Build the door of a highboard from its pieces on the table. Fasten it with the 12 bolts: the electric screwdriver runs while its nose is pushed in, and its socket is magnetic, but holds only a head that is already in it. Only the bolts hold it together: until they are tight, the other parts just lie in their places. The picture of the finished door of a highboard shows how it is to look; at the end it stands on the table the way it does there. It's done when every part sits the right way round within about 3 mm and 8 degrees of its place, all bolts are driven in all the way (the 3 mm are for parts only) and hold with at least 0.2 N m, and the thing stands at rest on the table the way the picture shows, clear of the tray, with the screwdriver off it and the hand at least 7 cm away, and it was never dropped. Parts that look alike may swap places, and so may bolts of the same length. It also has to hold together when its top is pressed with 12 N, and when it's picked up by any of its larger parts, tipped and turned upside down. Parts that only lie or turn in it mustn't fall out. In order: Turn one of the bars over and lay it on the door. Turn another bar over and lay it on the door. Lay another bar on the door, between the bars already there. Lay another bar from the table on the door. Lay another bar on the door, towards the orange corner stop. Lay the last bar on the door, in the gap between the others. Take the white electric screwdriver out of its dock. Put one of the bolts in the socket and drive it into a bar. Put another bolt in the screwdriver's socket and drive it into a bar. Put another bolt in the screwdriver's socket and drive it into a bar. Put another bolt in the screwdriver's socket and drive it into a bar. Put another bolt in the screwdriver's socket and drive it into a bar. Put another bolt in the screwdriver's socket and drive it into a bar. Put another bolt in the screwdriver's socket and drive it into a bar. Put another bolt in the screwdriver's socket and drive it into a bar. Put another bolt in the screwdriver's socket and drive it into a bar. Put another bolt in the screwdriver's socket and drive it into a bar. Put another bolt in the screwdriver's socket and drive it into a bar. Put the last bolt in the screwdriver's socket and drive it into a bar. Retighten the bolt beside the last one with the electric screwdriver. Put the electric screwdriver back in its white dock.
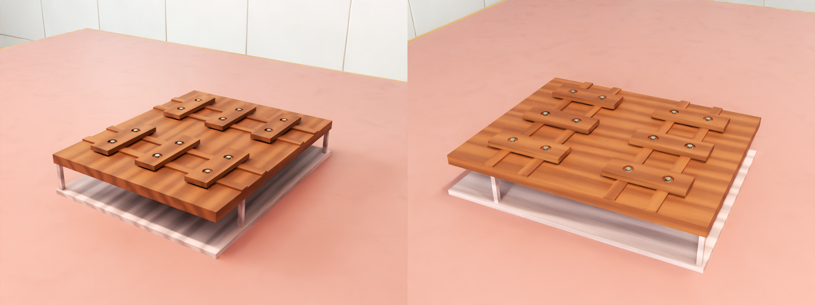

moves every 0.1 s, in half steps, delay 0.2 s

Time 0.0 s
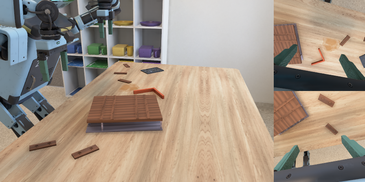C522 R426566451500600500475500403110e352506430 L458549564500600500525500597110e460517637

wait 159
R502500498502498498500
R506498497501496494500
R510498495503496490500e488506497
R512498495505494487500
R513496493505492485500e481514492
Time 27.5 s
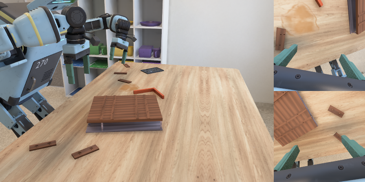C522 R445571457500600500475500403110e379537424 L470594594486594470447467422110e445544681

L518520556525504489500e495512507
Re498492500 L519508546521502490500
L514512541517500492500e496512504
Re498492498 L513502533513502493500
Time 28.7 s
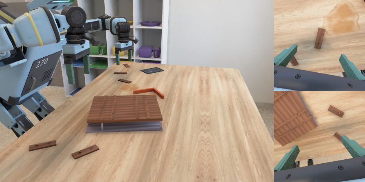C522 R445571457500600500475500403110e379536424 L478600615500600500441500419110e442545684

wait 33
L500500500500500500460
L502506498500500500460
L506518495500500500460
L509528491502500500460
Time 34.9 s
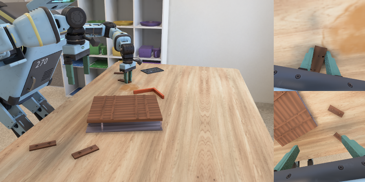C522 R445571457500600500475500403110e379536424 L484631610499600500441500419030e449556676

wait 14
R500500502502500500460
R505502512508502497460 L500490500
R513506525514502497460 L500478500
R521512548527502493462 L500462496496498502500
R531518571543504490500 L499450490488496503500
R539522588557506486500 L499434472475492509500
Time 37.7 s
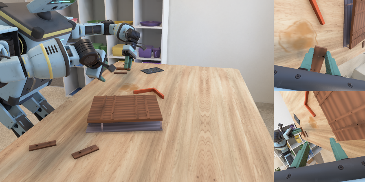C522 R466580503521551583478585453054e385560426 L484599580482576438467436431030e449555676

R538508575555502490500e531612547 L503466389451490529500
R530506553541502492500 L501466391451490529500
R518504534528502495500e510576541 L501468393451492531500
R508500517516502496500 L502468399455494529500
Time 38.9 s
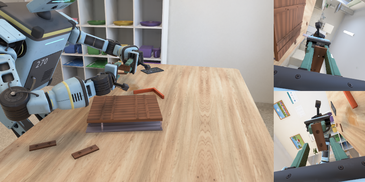C522 R476583524526500597486599504054e392588438 L485584531474501403514401496030e457584649

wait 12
R500500500500500500492
R501500508
R504500518500500498500e507510511
R505500526
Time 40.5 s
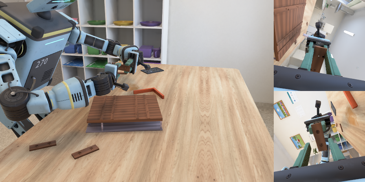C522 R476583525526500597486599504046e393588438 L485584531474501403514401496030e457584649

R505500532500500498500e514516519
R507500531
R507502527
R506502519
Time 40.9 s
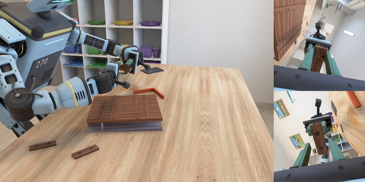C522 R477583531525499597487599504046e395591442 L485584531474501403514401496030e457584649

R503500514
R503500508
hold
R500500500
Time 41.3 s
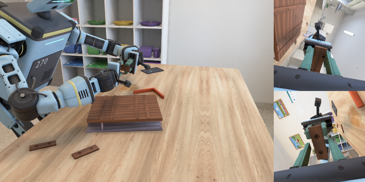C522 R478583534525500597487599504046e397591444 L485584531474501403514401496030e457584649

R500498500500500500460
R500500500500500500460
R500500500500500500460
R500500500500500500490
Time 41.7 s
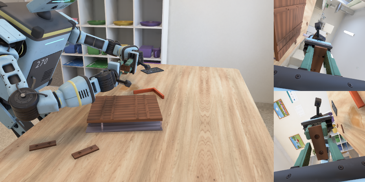C522 R478583535525500597487599504030e397591444 L485584531474501403514401496030e457584649

R500500498500500500490
R500500498500500500490
hold
R500500500
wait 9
L500500500500500500525
hold
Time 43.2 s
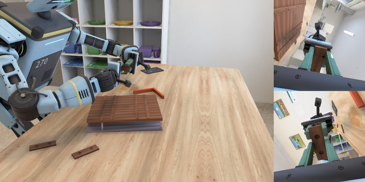C522 R478583535525500597487599504029e397591444 L485584531474501403514401496030e457584649

hold
hold
L500500504
L504500516
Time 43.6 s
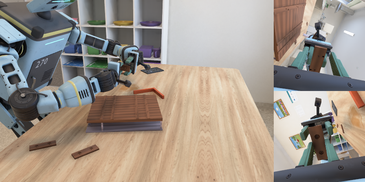C522 R478583534525500597487599504029e397591444 L485584531474501403514401496055e457584649

R498500496498500500500 L507500527
R495502486496500500500 L510500539
R492508479488500499500 L509504547504500498500
R490520479472498499500 L500510556512502497500
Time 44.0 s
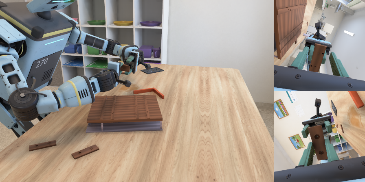C522 R478583533526501597487599502029e397590443 L486584537475501403514401496055e455583653

R486530481456496500500 L493516569522502496500
R482538478440496500500 L487522588531500493500
R481544472430494501500 L482528602537500490500
R481546468428492503500e523404488 L481528607539500490500e466434578
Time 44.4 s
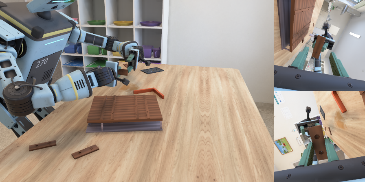C522 R475589528524531592488595471029e397578436 L485587552474517405511403480055e452576666

R480546466428488503500 L483530606541500492500
R480544464428486505500 L483530608541500490500
R480542464428486507500 L481530608541500490500
R480540464428484507500e546438534 L481528608541500492500
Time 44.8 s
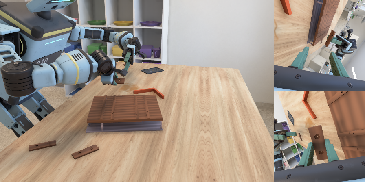C522 R470600521516575564491566425029e403560436 L481594576477546414504413452055e443563682

R480538464431482509500 L483528610543500492500
R480534466437484512500 L483528610543502490500
R483528472447486511500 L483530612541502490500
R488518481463488510500 L483526610541500490500
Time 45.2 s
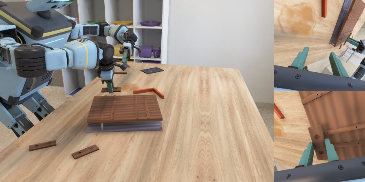C522 R466608513505598520499520402029e412548444 L477600601482572433499432427055e432556692

R491512491479492506500 L483526610541500490500
R496506496490496503500 L483526610541500490500
L481524612543500490500
L483524612543500490500
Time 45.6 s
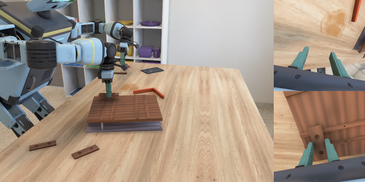C522 R465611510500600500504500400029e417546449 L473606626489590458495458410055e420553699

L485528610541498490500
L486532600537498492500
L486532582533500493500
L492526555523500494500e481504506
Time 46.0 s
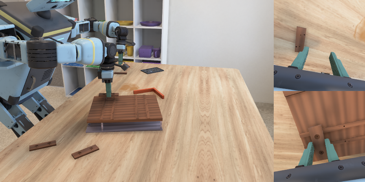C522 R464611510500600500505500400029e417546449 L469612649496599488494487401055e410550703

Re502494502 L495518531514500497500
L497508512508500499500
hold
hold
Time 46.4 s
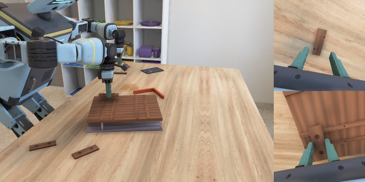C522 R465611510500600500505500400029e417545449 L467616658499600500494500400055e407551704

hold
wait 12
R500506500
R502518502500500498500
R502524502
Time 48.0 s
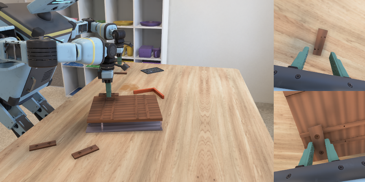C522 R465611510500600500505500400029e417545449 L467616658499600500494500400055e407551704

R502520500
R502516500
R502512500
R500508500
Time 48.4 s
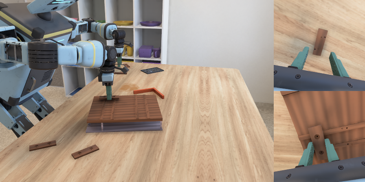C522 R465615510501600500505500400029e418548450 L467616658499600500494500400055e407551704

R500506500
R500508500
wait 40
R500508500500500500519 L504502500500500500492
L510510499
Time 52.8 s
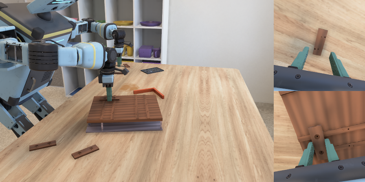C522 R465616510501600501505500400029e418548450 L467616658499600500494500400055e407551704

R502502498 L518520498
R502490498 L524528498500502500500
R500478498 L530532497
R497464494 L526534497
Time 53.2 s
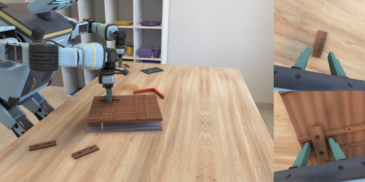C522 R465617510501600500504500400048e418548450 L470619657499600500494500400047e411553703

R497454488500500500506 L518536500
R496446480 L510536501
R493444475500500502500 L504530502
R492456477 L502522500
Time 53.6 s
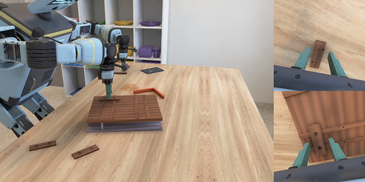C522 R465608508501600501504500400054e415544447 L475627657499600500493500400047e415555701

R494472484 L500514500
R497488494 L500508500
hold
hold
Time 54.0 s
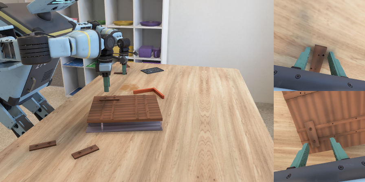C522 R463600504500600501505501400054e413541445 L475631657499600500493500400047e416556701

L500502500500500500460
L500502500500500500460
L500502500500500500460
L500502502500500500469
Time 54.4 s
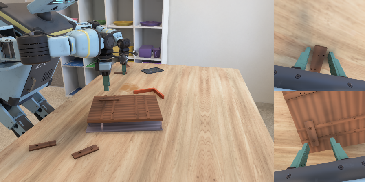C522 R463599504500600501504501400054e413541445 L475631657499600500493500400031e416556701

hold
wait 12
R502498504504502500500 L500492502
R505496510514506497500e491500491 L500480502
R510494515527510493500 L500464496498500500500
